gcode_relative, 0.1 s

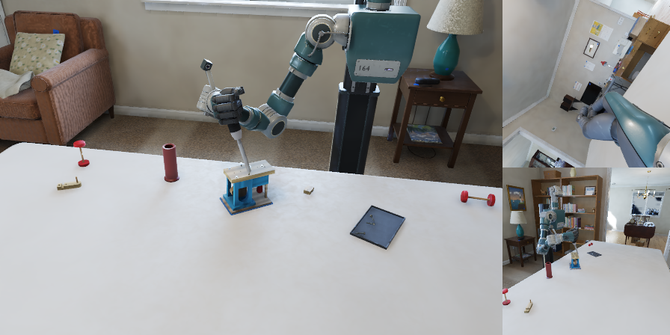R 509 -333 320, 34 89 29, 93 -37 6, 0, tips 35 65 102, 20 41 65, 5 39 66, -10 34 66, -22 30 63. Base. Camera 1397 -197 662, -85 -12 -51, -15 99 1

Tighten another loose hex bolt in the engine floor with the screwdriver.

G91 G1 X1.8 Y2.9 Z-0.2 A-0.8 B0.4 C0.0 S0.0
